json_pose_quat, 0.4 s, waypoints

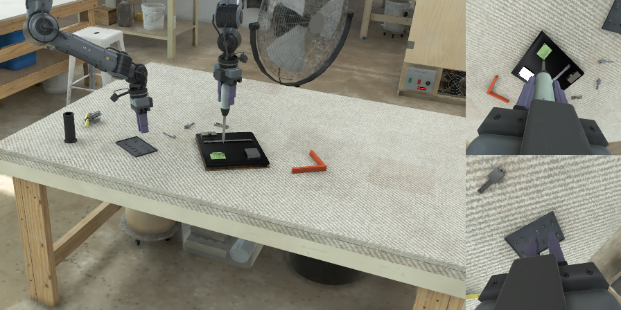R 283 -36 838, 21 1 -98, 94 -28 20, 23. L 540 142 1000, 0 -1 -100, -100 -1 0, 35. Base. Camera 1841 -1016 1663, -65 61 -45, 66 75 6
{"right": {"position": [0.283, -0.036, 0.838], "rotation": [0.061, 0.797, 0.595, 0.087], "gripper": 0.023}, "left": {"position": [0.540, 0.142, 1.000], "rotation": [0.002, 0.710, -0.704, 0.003], "gripper": 0.035}, "base": [0.000, 0.000, 0.000]}

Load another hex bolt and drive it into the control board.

{"right": {"position": [0.241, -0.045, 0.820], "rotation": [0.099, 0.704, 0.700, -0.072]}, "left": {"position": [0.541, 0.143, 0.986], "rotation": [0.001, 0.708, -0.706, 0.003], "gripper": 0.000}}
